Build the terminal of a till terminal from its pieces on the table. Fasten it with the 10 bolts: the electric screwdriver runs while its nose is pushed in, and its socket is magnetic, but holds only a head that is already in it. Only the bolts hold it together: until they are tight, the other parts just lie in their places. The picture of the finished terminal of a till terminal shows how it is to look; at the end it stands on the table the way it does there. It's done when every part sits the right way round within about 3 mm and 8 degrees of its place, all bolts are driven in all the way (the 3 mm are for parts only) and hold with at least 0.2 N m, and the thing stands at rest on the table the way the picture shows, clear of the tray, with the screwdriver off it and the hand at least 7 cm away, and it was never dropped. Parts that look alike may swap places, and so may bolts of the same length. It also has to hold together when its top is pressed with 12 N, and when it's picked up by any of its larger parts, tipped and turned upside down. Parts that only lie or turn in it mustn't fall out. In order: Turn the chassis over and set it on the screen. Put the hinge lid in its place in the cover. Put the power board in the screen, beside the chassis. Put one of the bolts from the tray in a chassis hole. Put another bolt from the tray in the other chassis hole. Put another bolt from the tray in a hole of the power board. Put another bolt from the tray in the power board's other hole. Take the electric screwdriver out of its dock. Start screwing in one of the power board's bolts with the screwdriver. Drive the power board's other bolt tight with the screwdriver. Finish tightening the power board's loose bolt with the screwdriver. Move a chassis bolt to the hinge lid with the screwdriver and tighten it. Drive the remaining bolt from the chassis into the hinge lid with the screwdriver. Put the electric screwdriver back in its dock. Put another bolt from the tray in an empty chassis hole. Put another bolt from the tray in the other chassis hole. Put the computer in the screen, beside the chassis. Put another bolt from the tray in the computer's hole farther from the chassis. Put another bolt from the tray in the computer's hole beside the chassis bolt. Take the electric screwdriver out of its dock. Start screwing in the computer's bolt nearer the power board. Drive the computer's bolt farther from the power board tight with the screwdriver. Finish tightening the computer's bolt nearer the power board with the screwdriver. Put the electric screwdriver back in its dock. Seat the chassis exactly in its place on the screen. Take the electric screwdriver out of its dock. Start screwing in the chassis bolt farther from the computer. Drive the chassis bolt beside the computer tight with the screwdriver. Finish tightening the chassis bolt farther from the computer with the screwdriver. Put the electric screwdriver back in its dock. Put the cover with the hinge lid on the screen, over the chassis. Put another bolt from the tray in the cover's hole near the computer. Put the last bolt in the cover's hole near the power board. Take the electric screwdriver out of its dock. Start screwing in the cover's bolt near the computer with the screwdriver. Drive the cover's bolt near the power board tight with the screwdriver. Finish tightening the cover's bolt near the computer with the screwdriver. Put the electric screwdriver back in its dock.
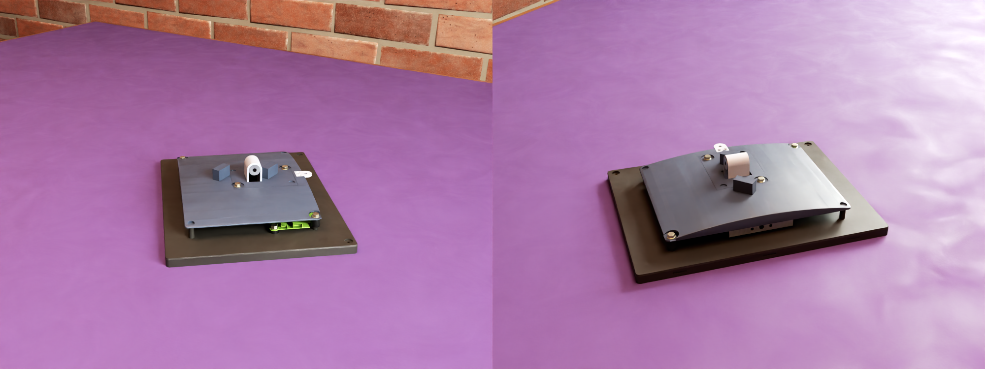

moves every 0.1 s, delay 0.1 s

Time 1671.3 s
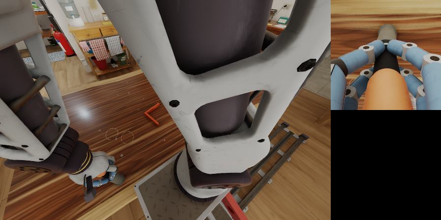C550 R444616273505600500415504448002t519492646i518510646m482509646r482492646e491472274 E466550

Ri500481491m500484492
hold
R500498500t499511495i500482491
R500492500r500519491
R500483500
R500472501
R500465501
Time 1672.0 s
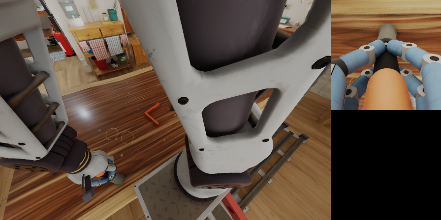C550 R444613273505600500415504448001t519492646i518509646m482508646r482493647e494471274 E466550

R500459500
R500456499
R500457500
R499463500
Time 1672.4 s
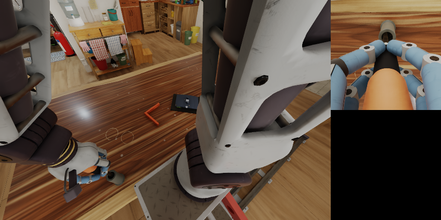C550 R444597273504600500415504448001t519492646i518509646m482508646r482493647e509467274 E466550

R499473500
R500483499
R500492499
R500497500
